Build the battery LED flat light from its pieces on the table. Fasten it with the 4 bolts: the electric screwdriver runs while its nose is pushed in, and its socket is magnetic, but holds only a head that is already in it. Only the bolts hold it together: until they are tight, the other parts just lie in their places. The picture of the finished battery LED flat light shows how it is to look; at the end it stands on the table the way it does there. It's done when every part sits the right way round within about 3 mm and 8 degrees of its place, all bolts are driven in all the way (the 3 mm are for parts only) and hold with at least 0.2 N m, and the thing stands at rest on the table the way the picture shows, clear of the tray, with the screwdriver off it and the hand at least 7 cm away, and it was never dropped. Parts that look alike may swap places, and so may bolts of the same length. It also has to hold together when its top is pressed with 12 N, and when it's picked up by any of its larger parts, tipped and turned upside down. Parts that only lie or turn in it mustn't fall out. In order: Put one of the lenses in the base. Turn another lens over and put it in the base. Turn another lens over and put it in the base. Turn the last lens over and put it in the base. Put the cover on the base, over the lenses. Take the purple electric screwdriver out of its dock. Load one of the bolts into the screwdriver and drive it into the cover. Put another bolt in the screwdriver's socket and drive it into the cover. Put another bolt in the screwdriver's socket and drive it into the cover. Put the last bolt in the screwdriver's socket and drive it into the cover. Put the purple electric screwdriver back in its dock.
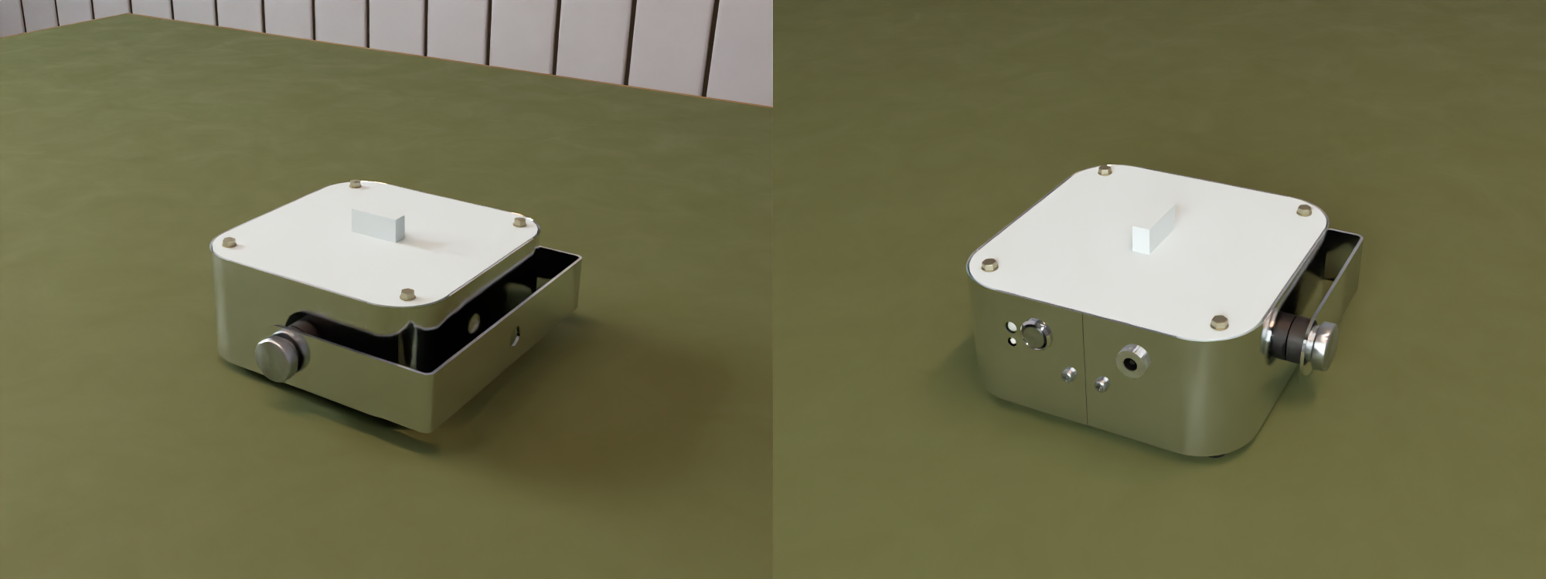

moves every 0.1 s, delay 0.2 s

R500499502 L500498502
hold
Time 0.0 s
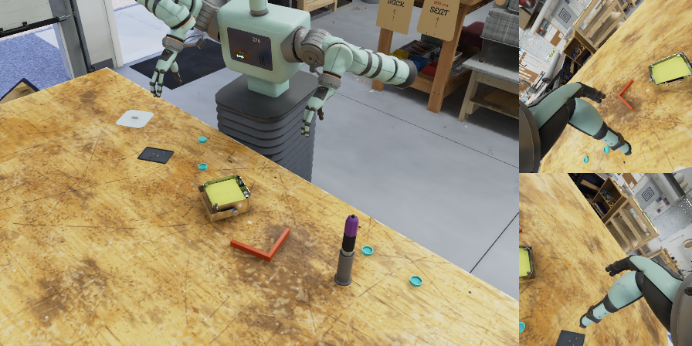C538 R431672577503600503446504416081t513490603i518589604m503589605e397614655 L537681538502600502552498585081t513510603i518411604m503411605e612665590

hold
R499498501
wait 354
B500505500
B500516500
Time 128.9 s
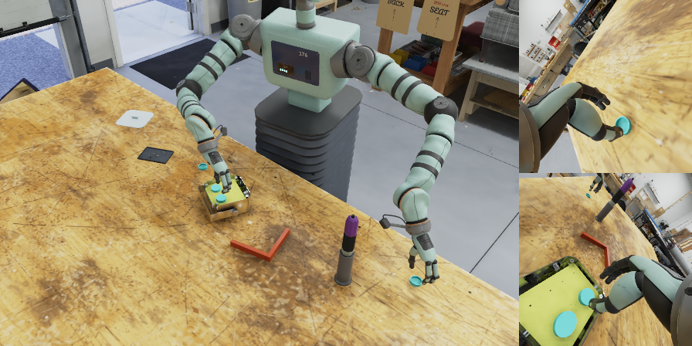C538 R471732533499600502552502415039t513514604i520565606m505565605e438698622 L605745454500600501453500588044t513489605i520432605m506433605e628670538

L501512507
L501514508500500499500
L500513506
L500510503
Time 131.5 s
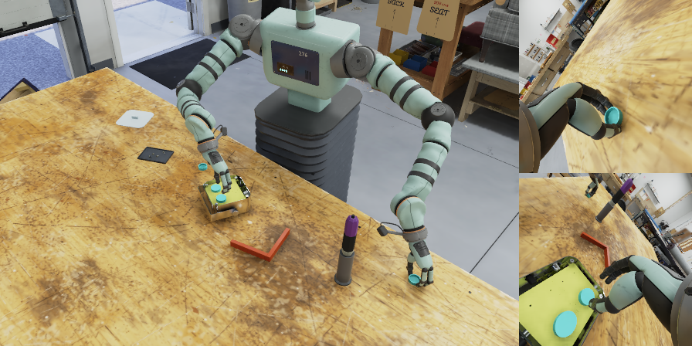C538 R471732533499600502552502415039t513514604i520565606m505565605e438698622 L606755457501600501453499588026t513484604i520444605m505446605e627675539

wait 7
Lt500488498
hold
hold
R500497502500502499500t500499500i500502500m501501500 L500498501
R502492503500507497500 L500494501
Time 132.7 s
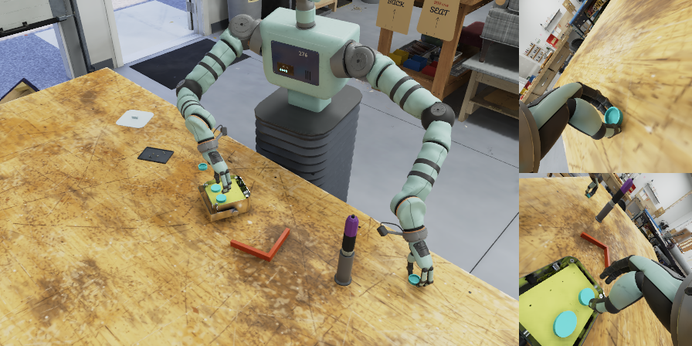C538 R471732533499600502552502415039t513514604i520565606m505565605e438698622 L606755457501600501453500588026t512484605i520444605m505446605e627675539

R503487506499511494500t500497500i500502500m500502500 L500486501
R504483509498515489500 L498476502t501488498e503485499
R504482511497517483500i500501500 L494471505501500502500
R503484511496515479500 L485472511503500505500i499507498
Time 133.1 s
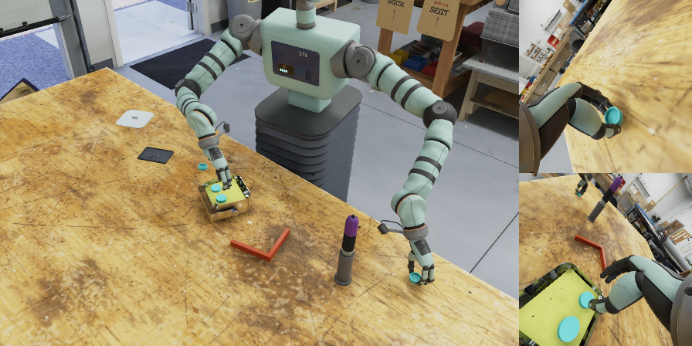C538 R472729534506600500541498409042t513512604i520567606m505567605e437698623 L606751457501600501453500588026t512483605i520444605m505446605e628674539

R502486510494511477500 L476476517505500508500
R501488508493509476500 L467480522507500510500
R501489507492508476500 L461483524509500512500
R501489507491507475500 L459483524509500513500
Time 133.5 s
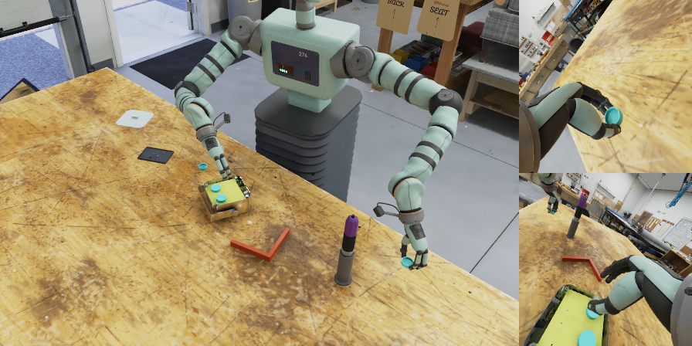C538 R475722537536593489518481404044t513511604i520567606m505567605e435704632 L598741462493600506453491588026t512483605i520444605m505446605e631665540

R501490507490506475500 L460483524510500514500
R501492508489506476500e520527522 L462483523510500515500
R501493508488506476500 L463484522510500516500
R502493507488505476500 L463486522511500517500
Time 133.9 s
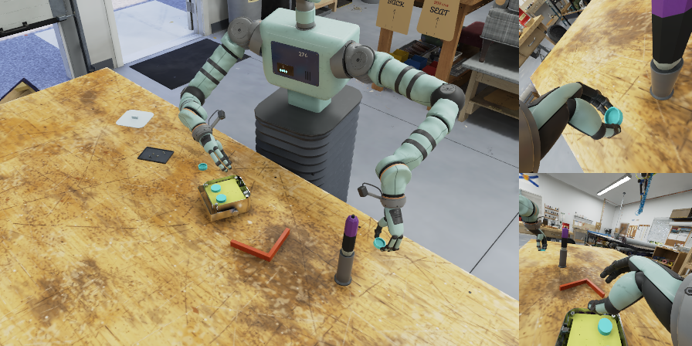C538 R477716539564571472498464407044t513511604i520567606m505567605e438714642 L580734473474595520456470585026t512483605i520444605m505446605e631661540

R502493507487505476500 L462488523511500517500
R502491507487505476500 L462487523511501516500
R503491507487504477500 L463487523511501516500t502488498
R505492505487504479500 L465487523511500516500
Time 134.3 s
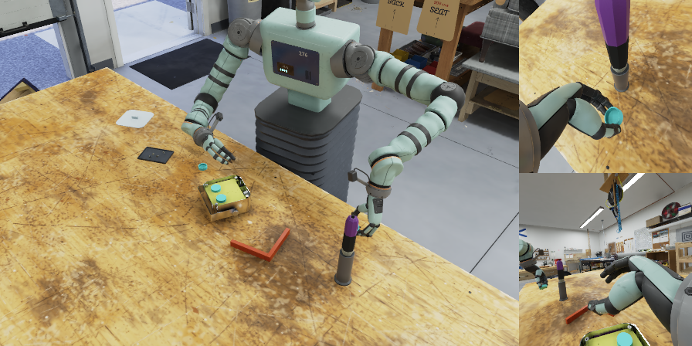C538 R478712541581538456476452415044t513511604i520567606m505567605e449725650 L563729484453582533466448578026t512483605i520444605m505446605e631660540

R509494501489504482500e536514499 L466488523511500517500
R514495496493502488500e522506495 L466487523511500517500
R517496492496501493500e513502491 L465485523510500516500t501488498
R517497492e505499491 L465485524510500516500
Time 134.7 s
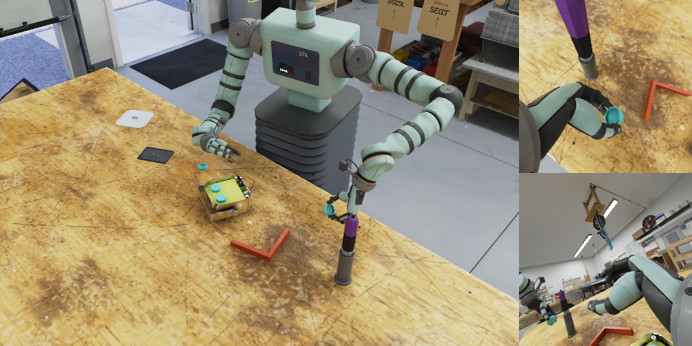C538 R482708541585506447458448426044t513511604i520567606m505567605e465733653 L548723494436562546481430568026t512483605i520444605m505446605e630662539

R515498493e500498493 L464485524511500516500
R511498496 L463486525511500516500
R506499498 L461486525510500516500
R503499500 L460487526509500515500
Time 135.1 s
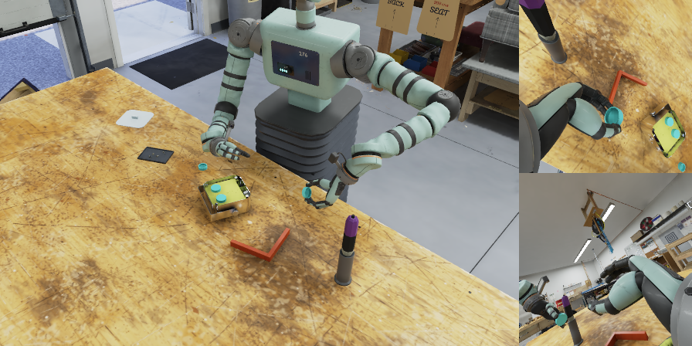C538 R488707537585501447455448428044t513511604i520567606m505567605e468733649 L532717505425538554498417556026t512483605i520444605m505446605e628666538

L459488526509500514500
L459488526508500514500
L461490525507500512500e482518493
L465491524506500509500
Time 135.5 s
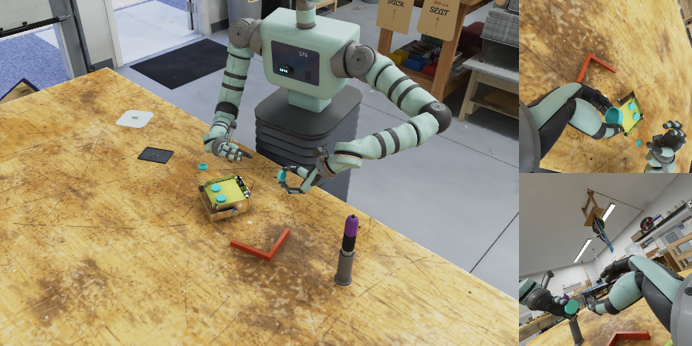C538 R490707537585501447455448428044t513511604i520567606m505567605e469733649 L515711516419513558517411543026t512483605i520444605m505446605e623673536

L471493521504500506500
L479495515
L487497510
L494498505
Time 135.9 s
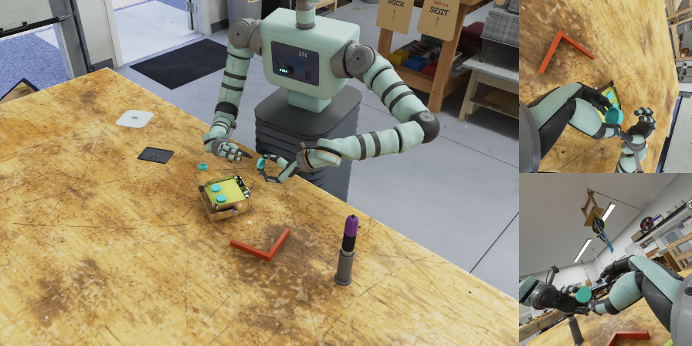C538 R490707537585501447455448427044t513511604i520567606m505567605e469733649 L501708525419499558527411536025t512483605i520444605m505446605e616679533

hold
hold
hold
hold
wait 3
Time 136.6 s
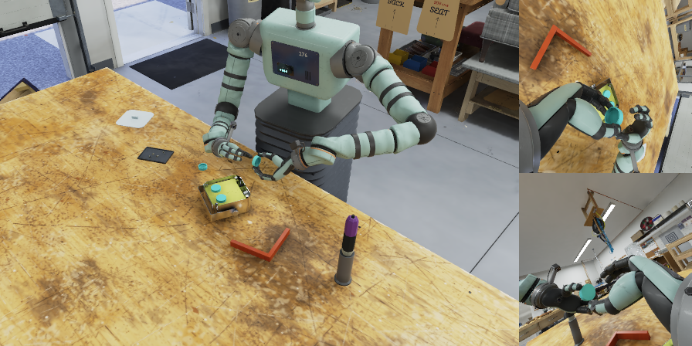C538 R490707537585501447455448427044t513511604i520567606m505567605e469733649 L498708527419499558527411536025t512483605i520444605m505446605e613680532

R500498501
R502497499499501500500
R506497497499502500500
R510497495500503500500
R513498493500503500500 Li499507498
R512497494500502499500
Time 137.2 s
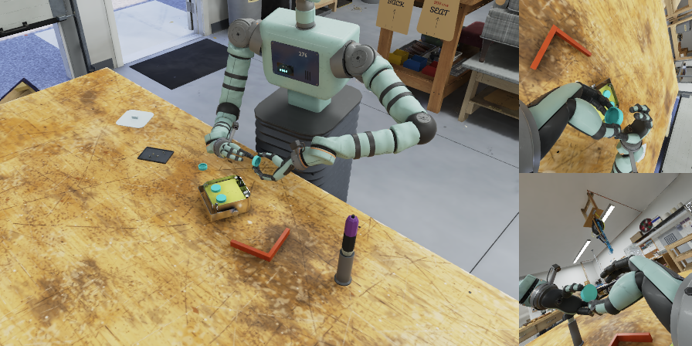C538 R491706535584501445454447429044t513511604i520567606m505567605e470733648 L498708527419499558527411536025t512483605i520444605m505446605e613680532

R509497495
R506497497500501500500
R504498498
R503498498
